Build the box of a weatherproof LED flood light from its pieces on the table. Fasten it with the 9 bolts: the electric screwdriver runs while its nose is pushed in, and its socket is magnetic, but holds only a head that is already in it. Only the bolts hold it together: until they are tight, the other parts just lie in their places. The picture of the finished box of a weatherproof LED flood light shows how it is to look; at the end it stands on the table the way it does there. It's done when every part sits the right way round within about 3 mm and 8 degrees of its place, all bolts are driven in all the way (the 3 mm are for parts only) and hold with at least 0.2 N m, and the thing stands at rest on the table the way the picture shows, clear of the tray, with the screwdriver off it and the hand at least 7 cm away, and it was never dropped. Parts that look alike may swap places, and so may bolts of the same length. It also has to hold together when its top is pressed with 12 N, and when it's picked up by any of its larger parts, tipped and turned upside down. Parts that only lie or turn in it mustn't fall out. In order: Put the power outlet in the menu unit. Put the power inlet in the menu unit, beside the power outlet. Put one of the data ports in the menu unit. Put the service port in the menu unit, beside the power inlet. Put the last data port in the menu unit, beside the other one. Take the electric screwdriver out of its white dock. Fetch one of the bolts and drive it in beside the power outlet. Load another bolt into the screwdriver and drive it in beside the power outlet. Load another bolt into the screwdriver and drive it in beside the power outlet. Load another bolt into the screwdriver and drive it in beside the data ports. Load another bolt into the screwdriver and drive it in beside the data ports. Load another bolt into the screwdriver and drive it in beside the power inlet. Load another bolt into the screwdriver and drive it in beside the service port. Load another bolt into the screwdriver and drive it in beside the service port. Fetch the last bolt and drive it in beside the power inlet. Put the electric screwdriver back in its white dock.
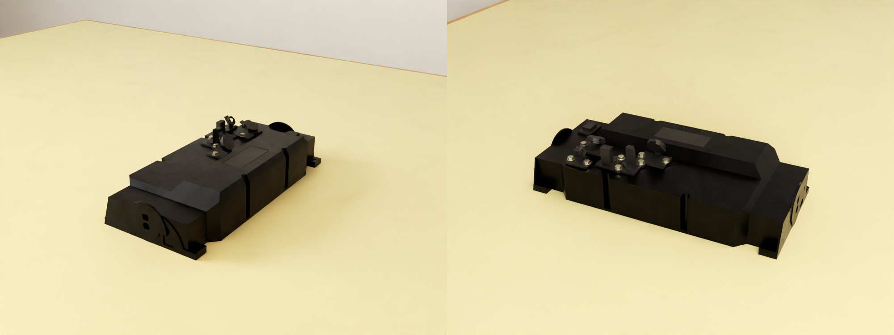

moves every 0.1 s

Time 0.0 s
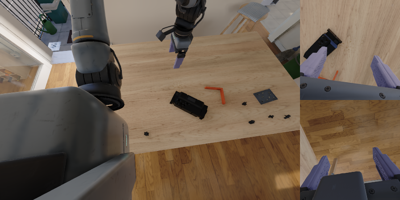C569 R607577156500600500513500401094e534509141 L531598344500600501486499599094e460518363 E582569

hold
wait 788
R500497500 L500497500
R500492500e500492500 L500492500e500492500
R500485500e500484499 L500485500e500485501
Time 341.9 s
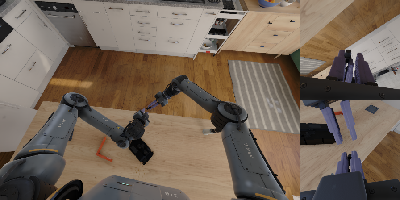C568 R500668306423545455439467572009e577595275 L492664299515576564440456567024e414606290 E510568

L489487501496508507500e469517477
L489493508496510508500e471536460
L488498515497510509500
L487500517497510509500
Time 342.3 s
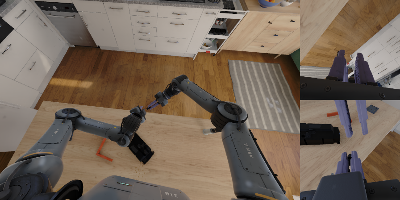C568 R500668306423545455439467572009e577595275 L487661303514581557456454577024e403619276 E510568

L487499519496511509500e500535460
L486501522496512509500e506534459
L485502523496513510500e511527468
L485502525496514511500e514520477
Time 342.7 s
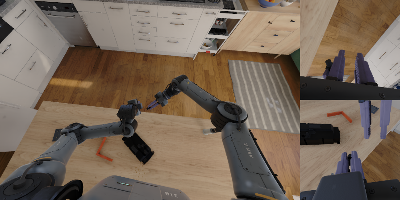C568 R500668306423545455439467572009e577595275 L481661312512587548479455587024e405633259 E510568

L482501530494518512500e520519478
L480501534492522513500e528519480
L477501538491525513500
L474501541491526513500
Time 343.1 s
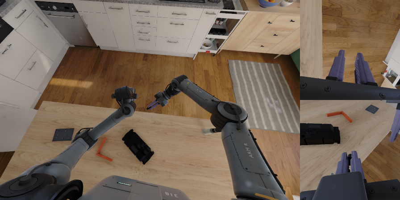C568 R500668306423545455439467572009e577595275 L471662327509594532518467593024e416640252 E510568

L474501539491527511500
L476500536490526510500e526497517
L476500536490527509500e529495518
L475499538490528508500e529491522
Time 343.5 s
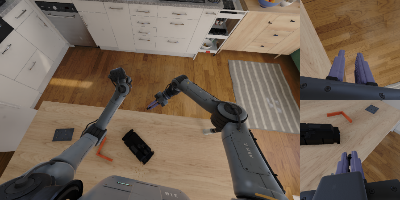C568 R500668306423545455439467572009e577595275 L460662344505599513558486580024e428638260 E510568

L477500535490525506500
L480500529492521504500e518486523
L485499522495516503500
L490500515497510502500
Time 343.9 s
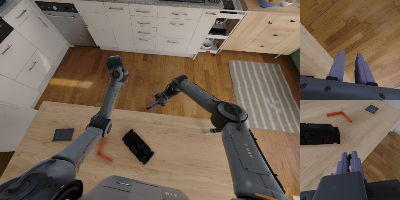C568 R500668306423545455439467572009e577595275 L453662355501600500579499561024e436633270 E510568

L494499508499505501500
L498499503
hold
hold
hold
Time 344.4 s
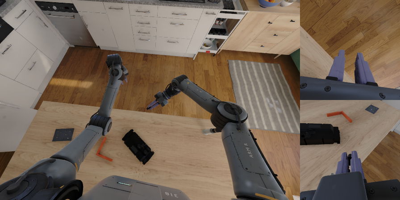C568 R500668306423545455439467572009e577595275 L451662357501600500581499559024e437631272 E510568

hold
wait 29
R499501498503498500500
R499502495507496501500
R500504491512494502500
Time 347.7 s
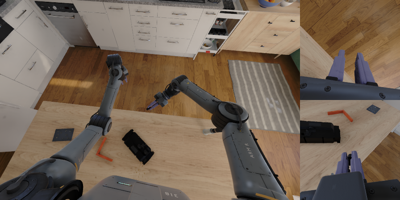C568 R499668305424547455437463568009e579595274 L451662357501600500581499559024e437631272 E510568

R500506486516491503500
R499508482521487503500
R497509479525484504500
R498509477527482504500
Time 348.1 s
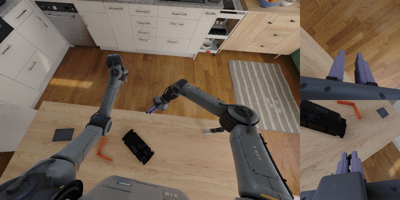C568 R499672298429557457429442541009e587594272 L451662357501600500581499559024e437631272 E510568

R499509477527481504500
R499509478525481503500
R498509478523481502500e508489500
R497508478522480502500
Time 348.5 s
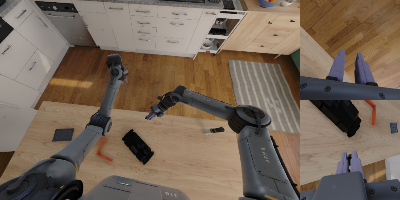C568 R498676288438569462427432494009e592591270 L451662356501600500581499559024e437631272 E510568

R497508478523478502500
R498509477523476502500
R498510477522476502500
R499509479520476501500
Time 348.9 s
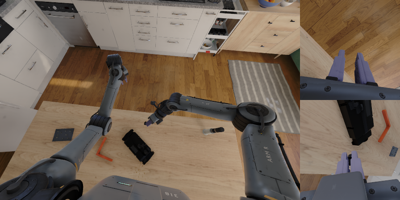C568 R497680278448579468440440447009e592587272 L452662357501600500581499559024e437631272 E510568

R499508479518476500500
R498508479518475500500 L500500500
R498509478518474499500
R498509477517473498500
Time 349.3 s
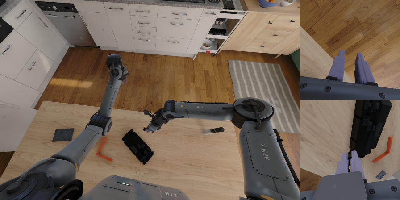C568 R496683269460588474467460415009e587584275 L452662356501600500581499559024e437631272 E510568

R499509478516472498500e477489511
R499508479515472498500
R498507480514473498500
R498508478512472497500
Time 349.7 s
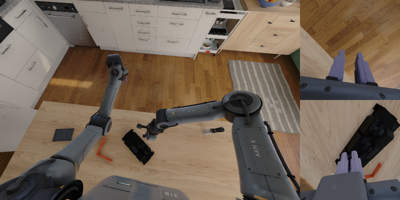C568 R495686260471594480501480402009e577580279 L452662356501600500581499559024e437631272 E510568

R499508477512471496500
R498507477512470495500
R498507477510470495500
R498507480508473495500e467505501
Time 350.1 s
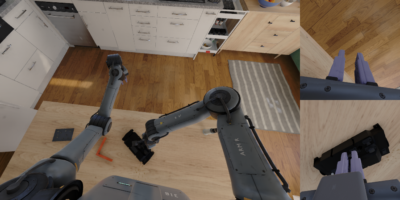C568 R494690250484598487544496410009e560578282 L452662356501600500581499559024e437631272 E510568

R499506483507477495500e478515497
R499504488505483497500e487516496
R499502492503489498500e492511497
R500501496502494498500
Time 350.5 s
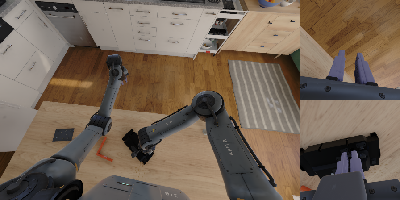C567 R485695246493599493568500427009e546586282 L445665360501600500582499557024e429633276 E510568

hold
R500500500500500500500
hold
hold
